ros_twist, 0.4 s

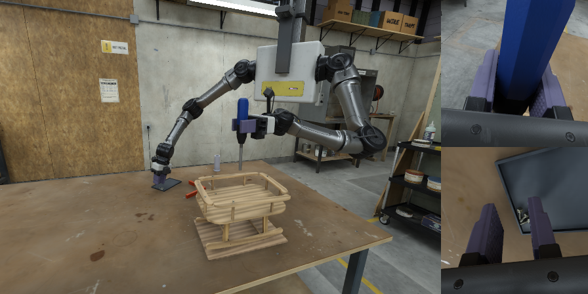R 444 -515 44, 21 -12 -97, -98 5 -21, 28. L 587 31 423, 89 -45 -2, -45 -89 0, 32. Base. Camera 1154 319 519, -82 -51 -25, -54 84 3

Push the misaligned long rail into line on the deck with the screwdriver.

right_twist: {linear: {x: 0.000, y: 0.000, z: 0.000}, angular: {x: 0.00, y: 0.00, z: 0.00}}
right_gripper: {position: 0.028}
left_twist: {linear: {x: -0.039, y: 0.193, z: -0.037}, angular: {x: 0.00, y: -0.01, z: -0.03}}
left_gripper: {position: 0.020}
cmd_vel: {linear: {x: 0.000, y: 0.000}, angular: {z: 0.000}}
